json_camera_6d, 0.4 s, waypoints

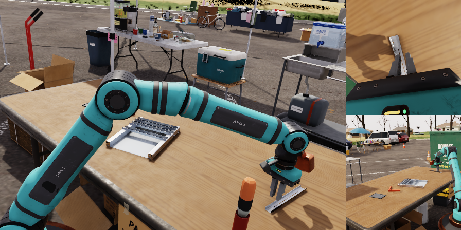R 357 276 992, -8 92 38, -61 -35 71, 14. Base. Camera 659, 8 -91 -40
{"arm": {"position": [0.357, 0.276, 0.992], "rotation": [-0.787, 0.179, -0.590, -0.612, -0.349, 0.710], "gripper": 0.014}, "base": [0.000, 0.000, 0.000]}

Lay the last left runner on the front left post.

{"arm": {"position": [0.355, 0.302, 1.001], "rotation": [-0.793, 0.182, -0.581, -0.605, -0.349, 0.716], "gripper": 0.014}, "base": [0.000, 0.000, 0.000]}
